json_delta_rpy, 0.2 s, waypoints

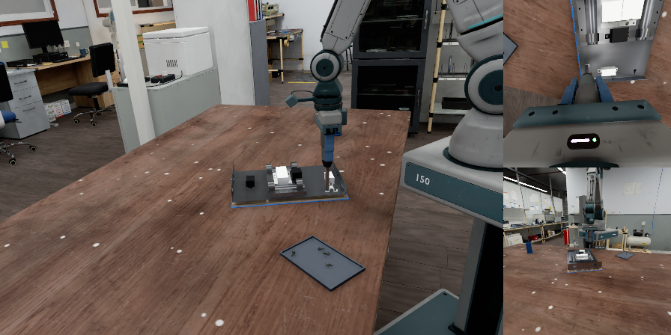R 246 -292 125, 0 0 -100, -51 -86 0, 34. Base. Camera 864 394 497, -45 -80 -40, -85 52 -7

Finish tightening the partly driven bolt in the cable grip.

{"arm": {"position": {"x": -1.4, "y": -0.3, "z": 3.9}, "rotation": {"roll": 0.1, "pitch": 0.4, "yaw": -0.1}, "grip": 0.00}, "base": {"forward": -0.1, "left": -0.1, "turn_left": 0.0}}
